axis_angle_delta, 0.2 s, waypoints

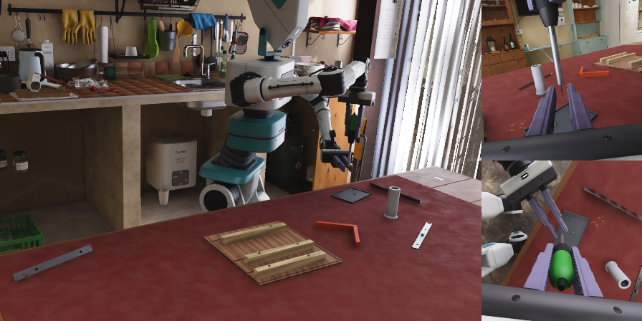R 410 23 241, 0 -1 -100, 97 -23 0, 30. L 405 33 99, 42 -90 -4, -91 -42 0, 20. Base. Camera 589 -1949 702, -29 91 -29, 95 31 5

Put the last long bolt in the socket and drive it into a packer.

right position: 0.4 -0.8 0.4; rotation: 0.23 0.21 -0.95 0.8; gripper: 0.0
left position: -0.3 0.8 -0.2; rotation: 0.73 0.69 -0.02 0.5
base: 0.0 0.0 0.0
